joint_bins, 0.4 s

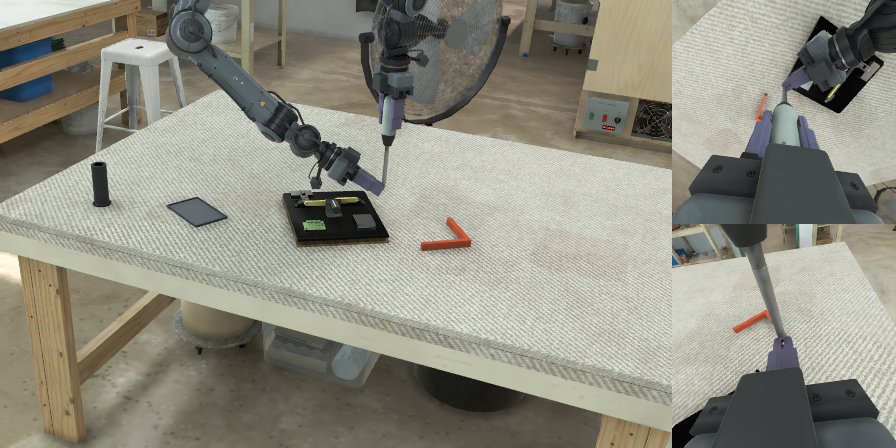R joints 22 28 -81 72 12 2 39, 451 -12 915, 58 67 -46, 76 -65 1, 2. L joints 79 6 -104 80 -74 -9 73, 459 0 1086, 0 1 -100, -100 0 0, 35. Torso joints 687. Base. Camera 1857 -953 1663, -77 45 -45, 48 87 6

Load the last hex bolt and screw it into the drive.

128 129 128 130 128 127 128 0 128 128 128 128 128 128 128 1 128 128 128 128
